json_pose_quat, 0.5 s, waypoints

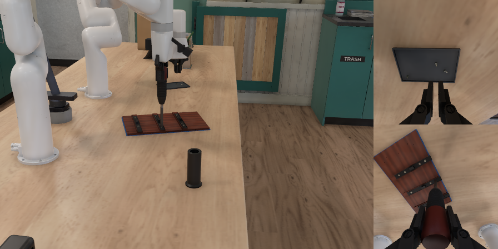R 418 -64 223, 0 0 -100, -14 -99 0, 34. L 408 548 92, 2 -11 -99, 88 48 -3, 8. Camera 629 -1479 593, -8 93 -37, 100 9 2
{"right": {"position": [0.418, -0.064, 0.223], "rotation": [0.002, 0.998, -0.069, -0.002], "gripper": 0.034}, "left": {"position": [0.408, 0.548, 0.092], "rotation": [0.036, 0.510, 0.858, -0.042], "gripper": 0.008}}

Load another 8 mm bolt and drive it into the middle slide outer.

{"right": {"position": [0.418, -0.065, 0.216], "rotation": [-0.002, 0.998, -0.069, -0.003], "gripper": 0.000}, "left": {"position": [0.408, 0.548, 0.093], "rotation": [0.037, 0.509, 0.859, -0.042], "gripper": 0.010}}
